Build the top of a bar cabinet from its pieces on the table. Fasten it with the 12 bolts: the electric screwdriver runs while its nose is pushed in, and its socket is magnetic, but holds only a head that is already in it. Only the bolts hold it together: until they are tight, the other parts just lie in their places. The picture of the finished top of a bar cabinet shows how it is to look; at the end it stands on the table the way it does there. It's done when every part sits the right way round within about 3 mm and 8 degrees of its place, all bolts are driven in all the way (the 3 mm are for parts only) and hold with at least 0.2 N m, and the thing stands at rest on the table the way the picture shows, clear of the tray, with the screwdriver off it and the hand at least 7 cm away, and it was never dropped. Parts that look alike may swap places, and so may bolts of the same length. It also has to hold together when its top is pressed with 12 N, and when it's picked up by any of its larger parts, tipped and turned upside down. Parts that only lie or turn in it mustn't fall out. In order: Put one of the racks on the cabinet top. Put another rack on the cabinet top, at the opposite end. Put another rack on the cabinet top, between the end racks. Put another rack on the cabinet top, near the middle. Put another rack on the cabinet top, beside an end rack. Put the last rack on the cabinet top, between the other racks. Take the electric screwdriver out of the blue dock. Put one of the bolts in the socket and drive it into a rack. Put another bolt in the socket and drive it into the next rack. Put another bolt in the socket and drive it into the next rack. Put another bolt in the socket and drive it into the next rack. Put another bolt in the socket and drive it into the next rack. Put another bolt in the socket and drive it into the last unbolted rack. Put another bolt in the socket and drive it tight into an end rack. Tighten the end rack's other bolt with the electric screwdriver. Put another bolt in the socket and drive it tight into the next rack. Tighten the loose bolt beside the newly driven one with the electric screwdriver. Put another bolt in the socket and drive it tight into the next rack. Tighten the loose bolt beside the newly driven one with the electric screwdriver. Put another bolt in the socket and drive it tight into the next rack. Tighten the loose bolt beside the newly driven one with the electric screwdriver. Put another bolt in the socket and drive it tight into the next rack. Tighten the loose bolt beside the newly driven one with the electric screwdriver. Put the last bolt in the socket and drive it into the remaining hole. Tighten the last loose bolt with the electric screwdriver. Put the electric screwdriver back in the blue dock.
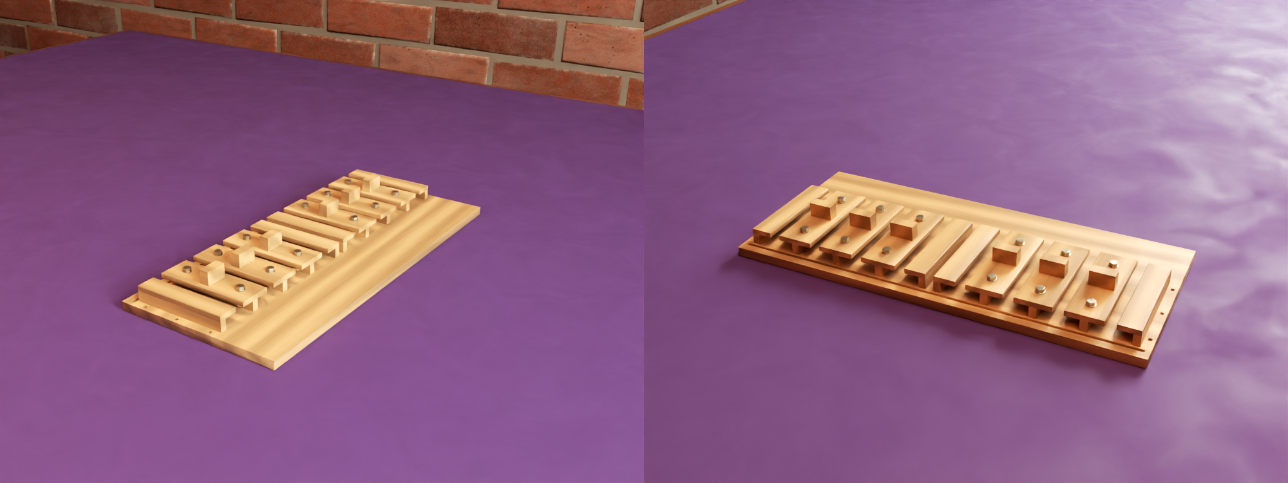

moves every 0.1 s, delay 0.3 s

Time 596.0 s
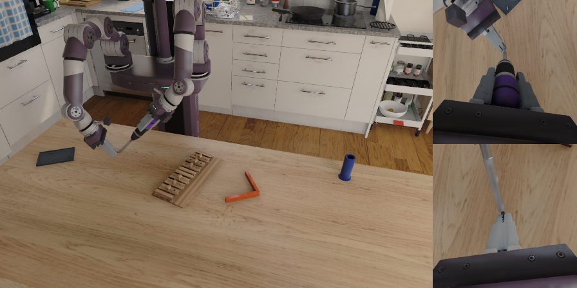C536 R398701515548588505511500401002e376595553 L429673519430571492540548578035e474573560

L500498501515485502500
L501499502515485502500
L501499502514485502500
L500498501514485502500
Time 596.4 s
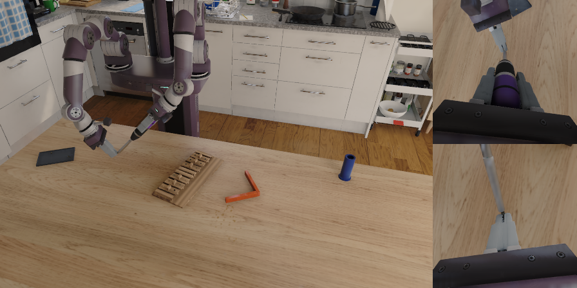C536 R398701515548588505511500401002e376595554 L429673519430571492520530593035e473572559

R501498501 L500498501515485502500
R502496501 L500498501515486502500
R501496500 L500499502510490501500
R501498499
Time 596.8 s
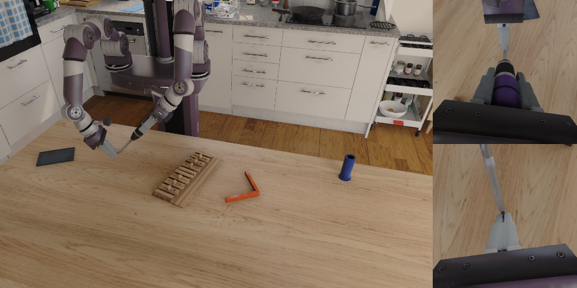C536 R398701515548588505511500401002e376595554 L429673519430571492498509600035e473571557

R502500499
R503501501
R502501503
R501500506
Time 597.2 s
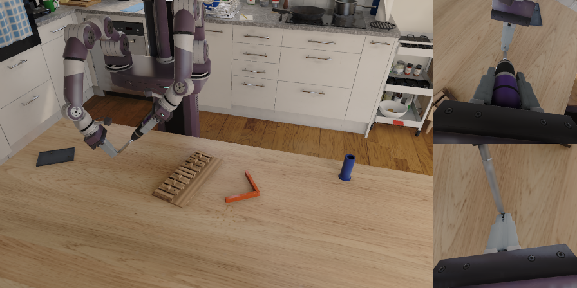C536 R399701515548588505511500401002e376595553 L429673519430571492489500599035e473571557

R499497506
R498495504
R498495501
R498496498
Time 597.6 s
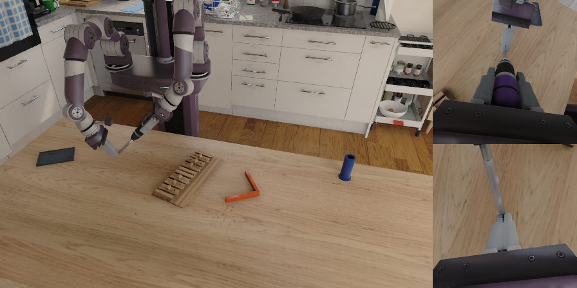C536 R399701516548588505511500401002e376595554 L429673519430571492489500599035e473571557

R500498497
R502501498
R504502500
R503501502 L500498501500500501500
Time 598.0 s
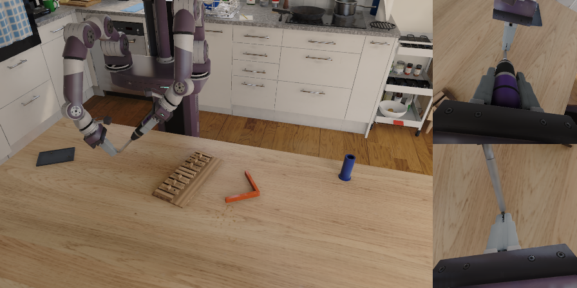C536 R398700515548588505511500401002e376594554 L429673519430571492489500599035e473571557

R502500504
R499498504
R498497503
R497496501
